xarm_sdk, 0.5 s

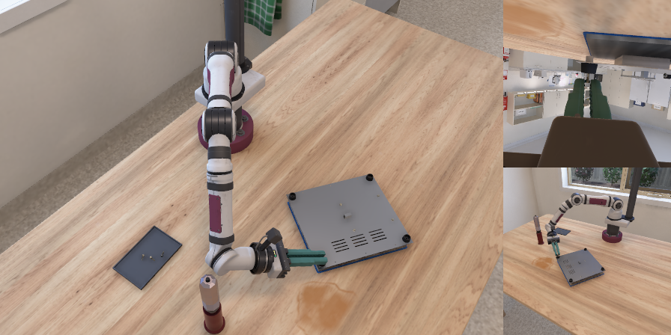R 471 -208 63, 61 72 -33, -77 64 0, 6. Camera 638 -694 986, -39 50 -77, 78 62 1
arm.set_servo_cartesian([471.1, -208.0, 62.7, -179.2, 70.7, -129.2])
arm.set_gripper_position(65)

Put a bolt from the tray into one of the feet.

arm.set_servo_cartesian([470.9, -207.9, 58.6, -179.1, 70.7, -129.2])
arm.set_gripper_position(3)
